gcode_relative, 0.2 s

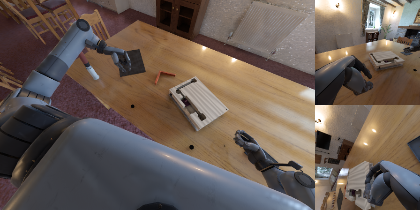R 359 -286 121, 35 94 1, 77 -29 -57, 0, tips 18 39 107, 24 50 109, 6 43 72, -13 41 64. L 467 343 219, -36 -51 -78, -80 60 -2, 1, tips 17 -34 124, 25 -58 125, 6 -44 75, -13 -41 67. Base. Head 21 62. Camera 110 23 647, 44 17 -88, 36 -93 0

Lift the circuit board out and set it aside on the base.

T2 G91 G1 X3.6 Y-42.4 Z-13.5 A3.3 B-2.9 C-7.9 S0.7
